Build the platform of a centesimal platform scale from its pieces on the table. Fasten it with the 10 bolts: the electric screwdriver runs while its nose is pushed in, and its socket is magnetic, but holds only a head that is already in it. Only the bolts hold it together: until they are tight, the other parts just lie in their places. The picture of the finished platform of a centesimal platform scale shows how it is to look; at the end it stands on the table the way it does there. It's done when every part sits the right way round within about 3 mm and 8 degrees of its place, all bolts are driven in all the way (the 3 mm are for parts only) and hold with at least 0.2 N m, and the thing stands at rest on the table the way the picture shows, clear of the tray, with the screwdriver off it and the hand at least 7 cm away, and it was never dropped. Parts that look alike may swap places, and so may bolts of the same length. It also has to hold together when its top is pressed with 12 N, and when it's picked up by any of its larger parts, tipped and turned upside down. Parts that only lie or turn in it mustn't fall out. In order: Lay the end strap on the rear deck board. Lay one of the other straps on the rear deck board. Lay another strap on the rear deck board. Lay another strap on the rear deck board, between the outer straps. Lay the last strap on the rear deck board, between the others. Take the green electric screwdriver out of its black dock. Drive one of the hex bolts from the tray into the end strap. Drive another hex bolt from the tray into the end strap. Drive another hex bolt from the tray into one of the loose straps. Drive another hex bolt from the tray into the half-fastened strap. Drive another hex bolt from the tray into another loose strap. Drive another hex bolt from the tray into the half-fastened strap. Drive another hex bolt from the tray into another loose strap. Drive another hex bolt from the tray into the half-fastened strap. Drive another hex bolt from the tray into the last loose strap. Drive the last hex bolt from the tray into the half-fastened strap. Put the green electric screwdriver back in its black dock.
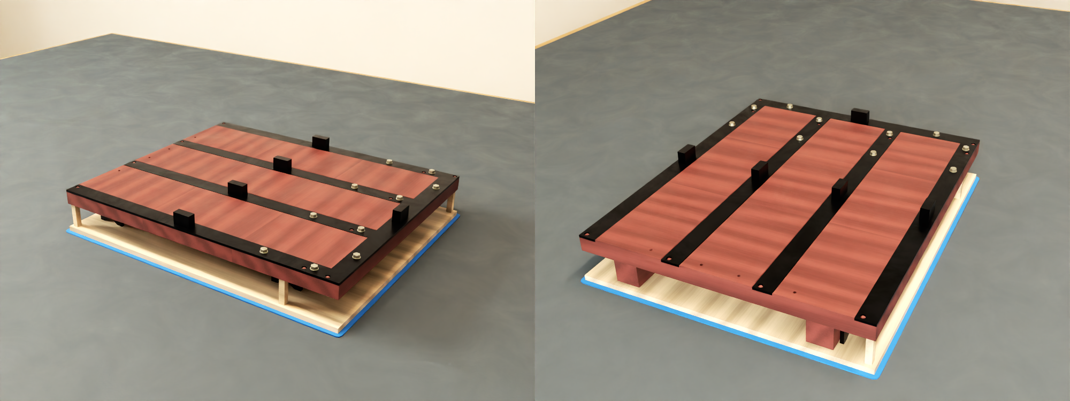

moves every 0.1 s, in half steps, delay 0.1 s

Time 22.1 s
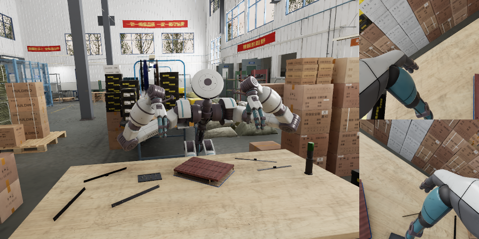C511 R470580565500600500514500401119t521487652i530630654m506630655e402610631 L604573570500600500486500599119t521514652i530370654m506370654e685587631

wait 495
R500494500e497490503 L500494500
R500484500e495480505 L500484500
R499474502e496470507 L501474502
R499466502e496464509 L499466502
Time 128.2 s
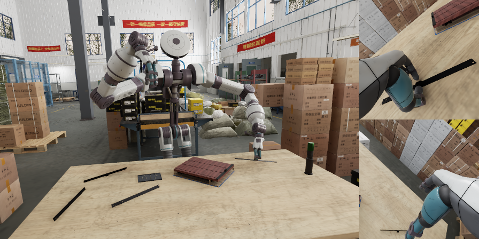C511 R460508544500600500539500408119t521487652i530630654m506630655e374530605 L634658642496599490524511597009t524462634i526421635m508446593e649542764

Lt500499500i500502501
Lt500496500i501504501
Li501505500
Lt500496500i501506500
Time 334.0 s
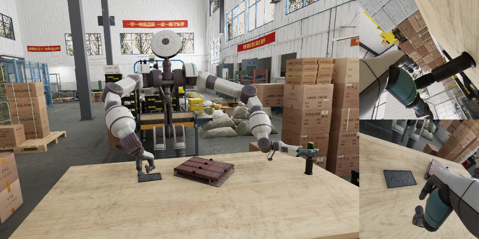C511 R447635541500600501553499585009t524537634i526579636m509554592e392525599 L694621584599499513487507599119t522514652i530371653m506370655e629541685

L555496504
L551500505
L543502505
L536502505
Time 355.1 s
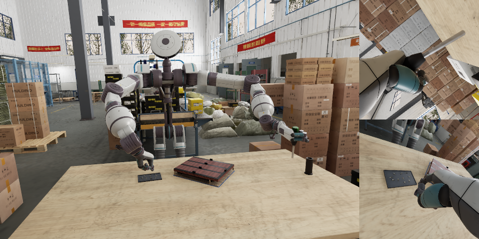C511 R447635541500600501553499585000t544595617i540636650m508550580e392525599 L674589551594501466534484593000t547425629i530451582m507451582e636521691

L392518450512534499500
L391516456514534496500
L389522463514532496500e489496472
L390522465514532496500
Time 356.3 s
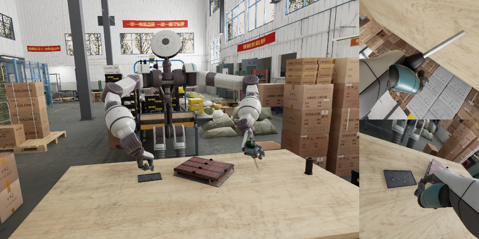C511 R447635541500600501553499585000t544595617i540636650m508550580e392525599 L600603526549508413580456541000t547425629i529451582m507451582e628521672

L382518498510536491500e478492462
L381518504510536491500
L383520510510536491500
L383520518510536491500
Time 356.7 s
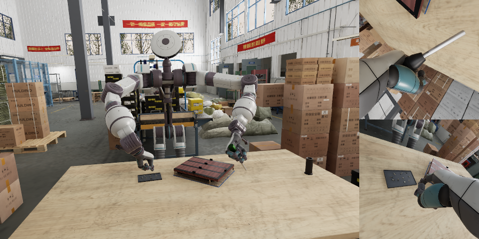C511 R447635541500600501553499585000t544595617i540636650m508550580e392525599 L574607526526511404584448517000t547425629i529451582m507451582e624520664

L386518522510536489500
L387514525508536490500
L388514531508538490500m501491492
L390516539507538488500
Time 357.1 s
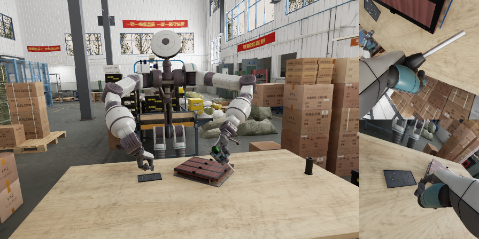C511 R447635541500600501553499585000t544595617i540636650m508550580e392525599 L548611530502514401580441493000t547425629i529451582m507451582e619521658

L393512540507538488500
L389514543505540488500
L391516549505540486500
L394520553505540486500m500491492
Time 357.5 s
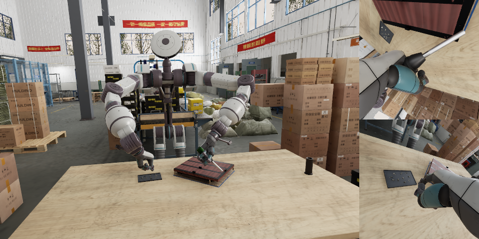C511 R447635541500600501553499585000t544595617i540636650m508550580e392525599 L524615539476519405570435470000t547425629i529451582m508451582e615521652

L396516554505540486500
L397520556504542484500
L398516560502544485500
L401516565502544485500
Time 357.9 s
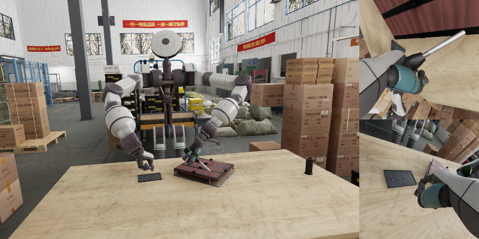C511 R447635541500600501553499585000t544595617i540636650m508550580e392525599 L501620551452524416551429451000t547425629i529451582m508451582e607520644

L407518570502544483500
L410516573499546482500
L413516579499548482500
L416516582499550482500
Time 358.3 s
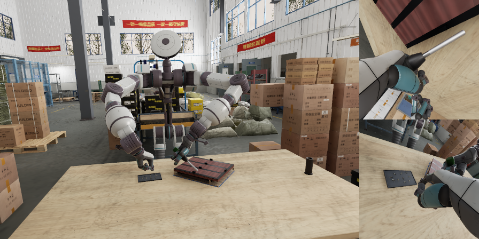C511 R447635541500600501553499585000t544595617i540636650m508550580e392525599 L482623564433529432528425440000t547425629i529451582m508451582e598518635

L423516586497552480500
L428516589495554481500
L435516591494554479500
L439516592494554477500
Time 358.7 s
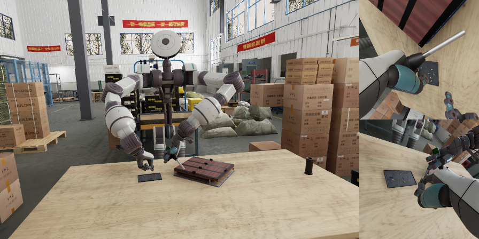C511 R447635541500600501553499585000t544595617i540636650m508550580e392525599 L462628586415538463491421439000t547425629i529451582m508451582e586515627

L444512587492556477500
L449514583490556478500m500492491
L457514580490556478500e408480464
L464514578488556476500e427506474
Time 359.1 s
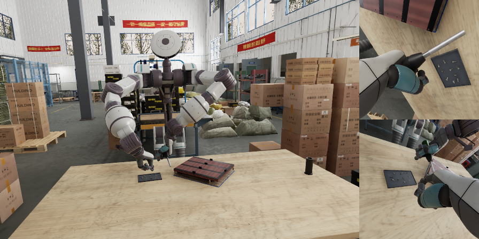C511 R447635541500600501553499585000t544595617i540636650m508550580e392525599 L451632606413550495457421455000t547425629i529451582m508451582e569510618

L473514571487556474500e446534483
L478518568485554475500e454552489
L477518556484552477500e450554492
L479522547484548479500e447554495
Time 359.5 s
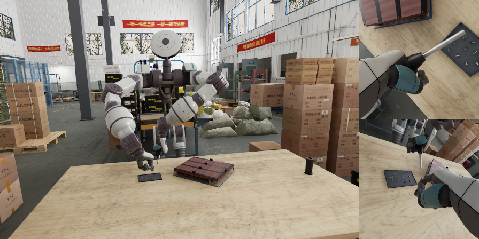C511 R447635541500600501553499585000t544595617i540636650m508550580e391526599 L445636623427564523432428486000t547425629i529451582m508451581e557515614

L484532535487538483500e458562499
L492538519491520490500e481568507
L500536506495506495500m499491492e499564513
L502528499e505550513
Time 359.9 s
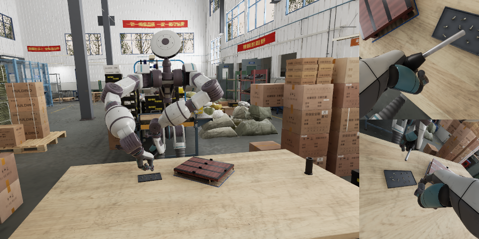C511 R447635541500600501553499585000t544595617i540636650m508550580e391526599 L442643631443574536424436512000t547425629i529451582m508451581e550528614

L500516500
Lm500491492e499514504
Li502491490
hold
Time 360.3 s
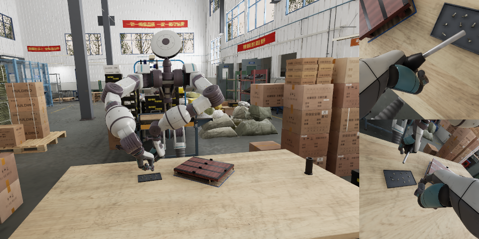C511 R447635541500600501553499585000t544595617i540636650m508550580e391525599 L443647631443574535424436512000t547425629i529451582m507451581e552535616

L500500500499500498500
hold
hold
hold
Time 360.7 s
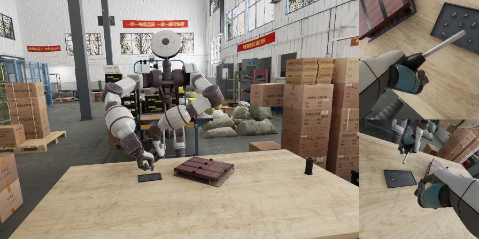C511 R447635541500600501553499585000t544595617i540636650m508550580e391525599 L443647631444575535424437512000t547425629i530451582m507451581e551535616

Lm501491492
hold
hold
hold
hold
Li501491490
Lm500491492
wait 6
Lm499491492
hold
hold
hold
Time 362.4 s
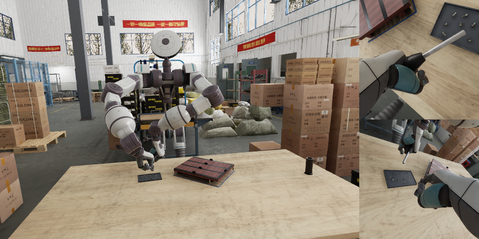C511 R447635541500600501553499585000t544595617i540636650m508550580e391525599 L442647631444575535424437512000t547425629i530451582m507451582e551535616

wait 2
Lm500491492
L496488499499498498500e503510505
R498500501 L489476499503494495500e507524511
R486502508498508501500 L475472492510484491500m501491492
R466504519498520501500e443480513 L461478485518474489500
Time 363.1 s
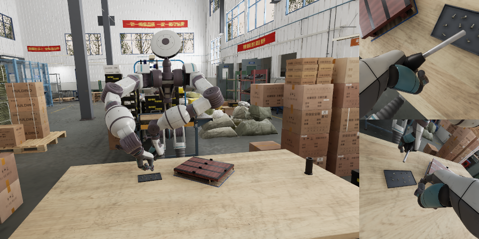C511 R447635541500600501554499584000t544595617i540636650m508550580e392525599 L441644631444575535422438508000t547425629i530451582m507451582e552538617

R437510537500536500500 L448488476522470488500
R416518551500548500500 L447500470522470488500
R410532561502554499500 L451512471523472492500
R421538560499552498500 L457514470519474495500
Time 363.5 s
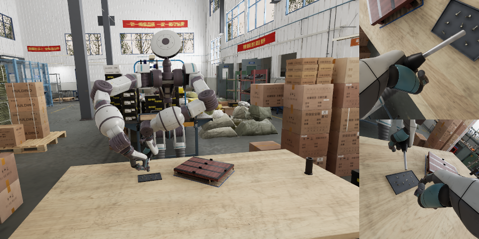C511 R433638549499600500575501566000t544595617i540636650m508550580e374521605 L431643625442574534419445481000t547425629i530451582m508451582e543542617

R437540552499542498500 L468516473515478496500
R453538543499532498500 L477516477512482497500
R470528528501522498500 L486520485510488497500
R485516514501512498500 L492518492506492498500
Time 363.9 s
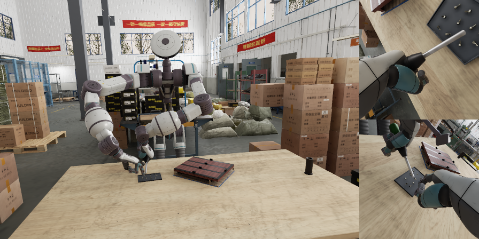C511 R421646559499600500591501542000t544595617i540636650m508550580e353521615 L424647620439571534421450463000t547425629i530451582m508451581e535549618

R495506503500504500500 L495510497
R499502502
Lm500492491
hold
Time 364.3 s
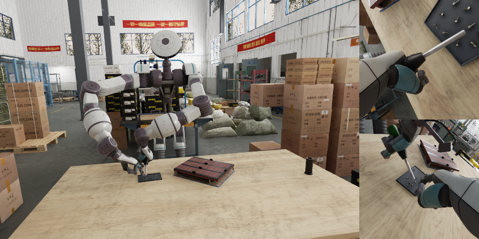C511 R420648560499600500592501539000t544595617i540636650m508550580e351522617 L423649619438571534422451460000t547425629i530451582m508451581e534551619

hold
L500500500
hold
hold
hold
Lm500491492
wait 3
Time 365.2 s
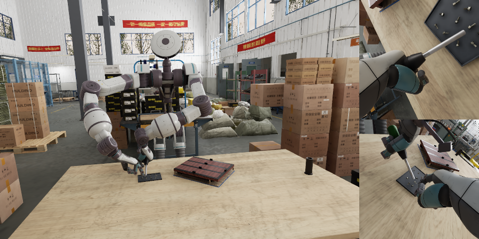C511 R420648560499600500592500540000t544595617i540636650m508550580e351522617 L423649620438571534422451460000t547425629i529451582m508451581e534551619

hold
hold
Li501491489
hold
hold
hold
hold
Lm499491492
hold
hold
hold
Lm500491492
Li501491490
hold
Lm501491492
hold
hold
hold
Li502491490
hold
hold
hold
hold
hold
hold
hold
Li501491490
hold
hold
hold
hold
hold
Lm500491492
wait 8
R504502501 L501500498
R511504503 L500502494
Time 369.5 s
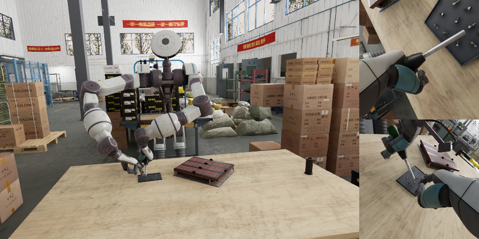C511 R420648560499600500592500540000t544595617i540636650m508550580e351522617 L423649620438571534422451460000t547425629i530451582m508451581e534551619

R518510506 L502504491m499491492
R520516507 L504504493
R519520508 L505504495
R514522505 L505504495
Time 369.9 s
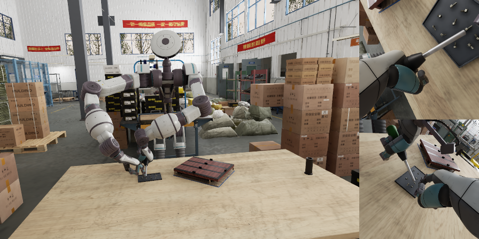C511 R423650561499600500592500539000t544595617i540636650m508550580e352523616 L423650618438571534422451460000t547425629i529451582m507451581e533551619

R507522502 L503506495
R502520501 L501506496m500491492
R501516502 L499506498
R500512500 L499506498m501491492
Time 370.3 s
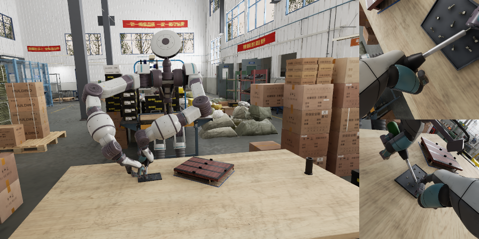C511 R425654562499600501592500540000t544595617i540636650m508550580e354526616 L424651617438571534422451460000t547425629i529451582m507451581e533552620

R500508500
L501502498
R501504502 L503500495
hold
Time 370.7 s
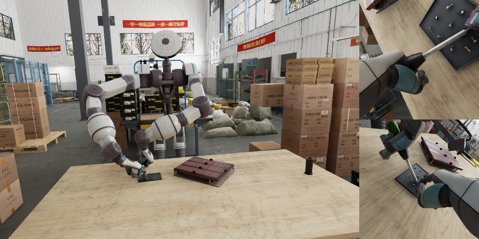C511 R425656562500600501592500539000t544595617i540636649m508550580e355528616 L424652617438571534422451460000t547425629i529451582m508451581e533553620

L500498494
L500500494
Ri501501500 L500498494
hold
